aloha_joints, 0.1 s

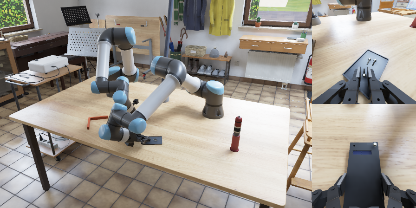R joints 29 33 95 96 74 24, 402 1 32, -58 0 -82, -1 100 0, 71. L joints 17 56 59 56 99 -5, 559 163 25, -77 40 -50, 46 89 0, 14. Camera 1565 768 819, -79 -42 -44, -46 89 -2
[0.301, 0.985, 1.031, 0.974, 1.723, -0.092, 0.17, 0.508, 0.572, 1.658, 1.677, 1.287, 0.420, 0.84]

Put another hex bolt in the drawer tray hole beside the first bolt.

[0.301, 0.985, 1.032, 0.975, 1.723, -0.092, 0.09, 0.508, 0.572, 1.658, 1.677, 1.287, 0.422, 0.70]
